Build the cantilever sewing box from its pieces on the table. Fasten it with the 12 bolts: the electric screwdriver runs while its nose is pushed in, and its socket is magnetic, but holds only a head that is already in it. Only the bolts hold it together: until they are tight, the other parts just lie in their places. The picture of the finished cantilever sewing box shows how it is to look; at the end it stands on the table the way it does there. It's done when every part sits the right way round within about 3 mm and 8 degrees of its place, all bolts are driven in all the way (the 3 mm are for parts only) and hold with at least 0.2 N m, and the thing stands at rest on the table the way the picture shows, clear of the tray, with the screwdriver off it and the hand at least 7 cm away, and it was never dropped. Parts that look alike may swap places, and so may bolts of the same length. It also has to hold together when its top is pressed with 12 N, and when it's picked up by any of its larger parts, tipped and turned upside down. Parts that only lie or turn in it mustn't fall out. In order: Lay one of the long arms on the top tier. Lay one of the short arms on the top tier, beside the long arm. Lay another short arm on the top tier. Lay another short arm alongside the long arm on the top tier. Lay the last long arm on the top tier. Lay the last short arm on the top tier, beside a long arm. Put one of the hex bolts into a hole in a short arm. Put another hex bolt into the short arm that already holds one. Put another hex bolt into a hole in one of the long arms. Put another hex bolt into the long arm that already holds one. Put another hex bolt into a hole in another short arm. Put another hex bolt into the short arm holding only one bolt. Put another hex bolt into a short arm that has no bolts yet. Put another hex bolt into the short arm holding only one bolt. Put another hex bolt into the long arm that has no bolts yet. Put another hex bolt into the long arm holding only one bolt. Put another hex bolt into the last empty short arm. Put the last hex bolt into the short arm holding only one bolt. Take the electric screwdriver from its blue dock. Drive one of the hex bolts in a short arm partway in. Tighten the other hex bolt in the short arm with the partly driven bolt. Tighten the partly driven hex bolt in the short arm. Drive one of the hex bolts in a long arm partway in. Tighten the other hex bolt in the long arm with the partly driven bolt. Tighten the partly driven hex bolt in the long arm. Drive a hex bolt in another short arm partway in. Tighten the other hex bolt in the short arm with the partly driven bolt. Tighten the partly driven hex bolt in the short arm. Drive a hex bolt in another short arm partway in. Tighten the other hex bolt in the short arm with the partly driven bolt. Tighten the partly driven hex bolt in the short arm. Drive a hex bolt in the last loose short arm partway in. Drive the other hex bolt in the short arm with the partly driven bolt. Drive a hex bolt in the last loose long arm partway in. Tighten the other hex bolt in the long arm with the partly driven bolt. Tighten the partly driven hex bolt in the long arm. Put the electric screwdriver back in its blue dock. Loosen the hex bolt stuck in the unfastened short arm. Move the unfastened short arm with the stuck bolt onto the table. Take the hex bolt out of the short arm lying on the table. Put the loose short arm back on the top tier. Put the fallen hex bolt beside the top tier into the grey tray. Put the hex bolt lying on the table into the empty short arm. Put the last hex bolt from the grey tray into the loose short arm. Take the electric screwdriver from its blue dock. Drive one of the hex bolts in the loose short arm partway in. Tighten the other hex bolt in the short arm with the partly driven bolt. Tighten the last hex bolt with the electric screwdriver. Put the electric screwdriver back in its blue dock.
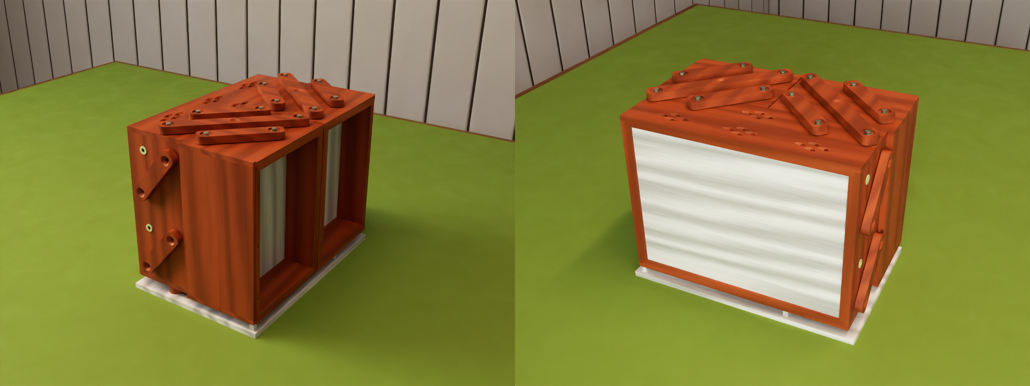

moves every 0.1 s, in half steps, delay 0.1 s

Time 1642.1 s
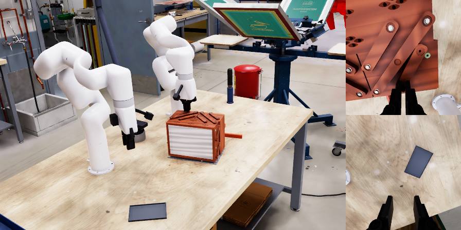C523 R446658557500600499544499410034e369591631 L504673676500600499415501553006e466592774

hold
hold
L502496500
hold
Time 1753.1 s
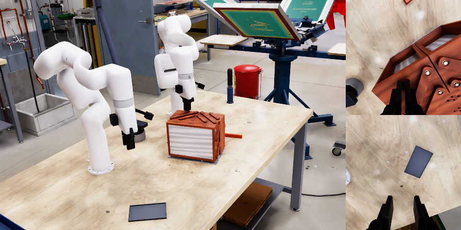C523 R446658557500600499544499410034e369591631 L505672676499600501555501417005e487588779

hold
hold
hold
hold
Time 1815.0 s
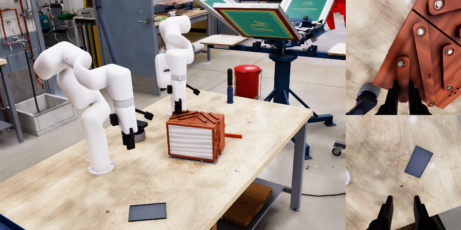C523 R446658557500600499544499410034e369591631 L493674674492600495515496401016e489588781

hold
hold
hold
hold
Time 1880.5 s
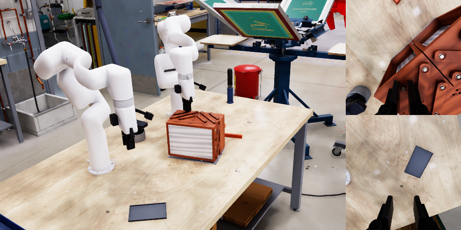C523 R446658557500600499544499410034e369591631 L504673676500600500540500408016e486588780

hold
hold
L500502500500500500484
hold
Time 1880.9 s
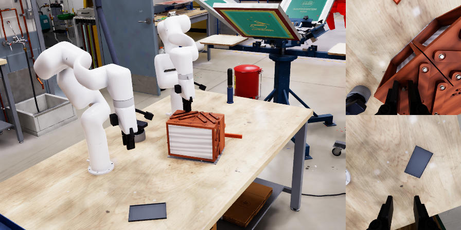C523 R446658557500600499544499410034e369591631 L504673676500600500540500408016e486588780

L498502500
hold
hold
hold
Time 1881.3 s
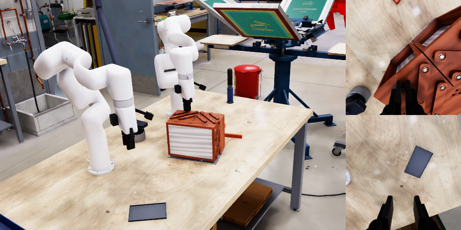C523 R446658557500600499544499410034e369591631 L504673676500600500540500408007e486588780

hold
hold
hold
hold
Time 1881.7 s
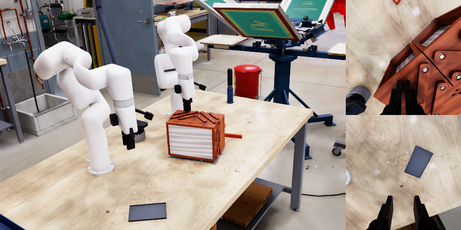C523 R446658557500600499544499410034e369591631 L504673676500600500540500408006e486588780

hold
hold
hold
hold
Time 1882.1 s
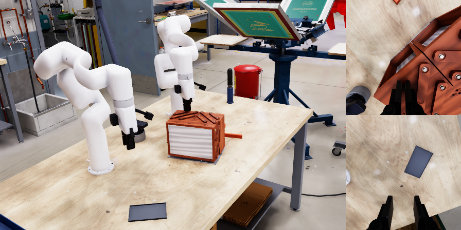C523 R446658557500600499544499410034e369591631 L504673676500600500540500408006e486588780

hold
L498502500500504500500
L498502500500508500500
L498502502502514500500
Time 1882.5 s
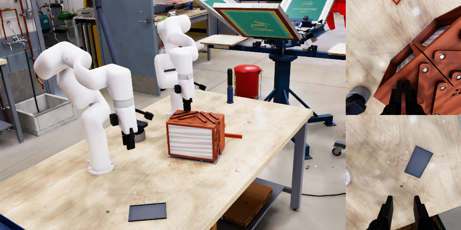C523 R446658557500600499544499410034e369591631 L504673676500600500539500408006e486588780

L498502502502518502500
L498502502502520502500
L498500500500520500500
L498500500500520500500
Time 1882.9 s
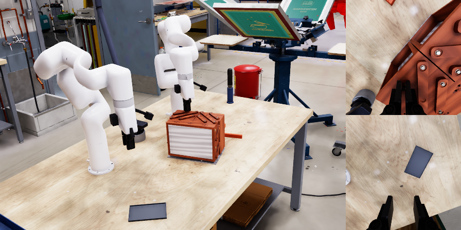C523 R446658557500600499544499410034e369591631 L504673676500600500528500404006e487588780

L500500500500516500500
L500500500500512500500
hold
hold
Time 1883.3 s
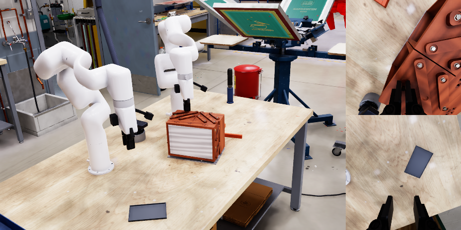C523 R446658557500600499544499410034e369591631 L504673676500600500517500401006e487588780

hold
hold
hold
hold
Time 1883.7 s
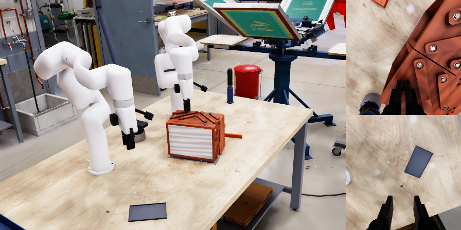C523 R446658557500600499544499410034e369591631 L504673676500600500516500401006e487588780

hold
hold
L500500500500500500515
L500500500500500500509
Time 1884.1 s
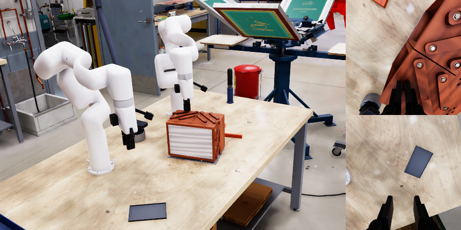C523 R446658557500600499544499410034e369591631 L504673676500600500516500401006e487588780

hold
hold
hold
hold
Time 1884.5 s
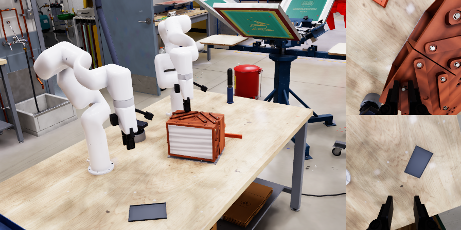C523 R446658557500600499544499410034e369591631 L504673676500600500516500401015e487588780

L500498500
L500492502
L496486500
L490484497
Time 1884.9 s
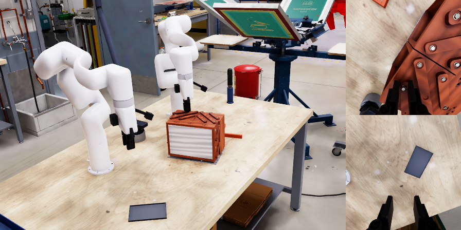C523 R446658557500600499544499410034e369591631 L504673677500600500516500401015e487588780

L479488494
L473492493
L469498493502500500509
L469502493
